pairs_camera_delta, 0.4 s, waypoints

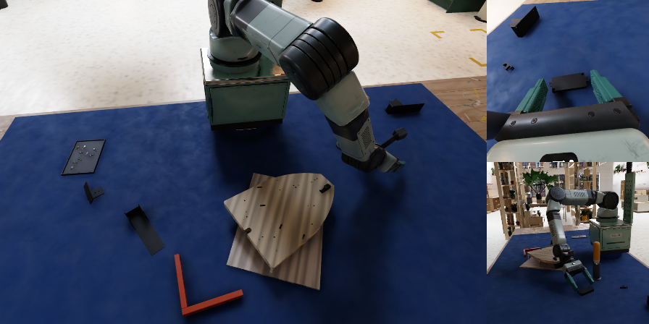R 459 -19 822, 70 -1 71, 56 63 -54, 84. Camera 633, 2 -66 -75

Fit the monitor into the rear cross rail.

position x=-1 y=+8 z=+10 rotation rx=+0.4 ry=+0.2 rz=-0.2 grip=-40
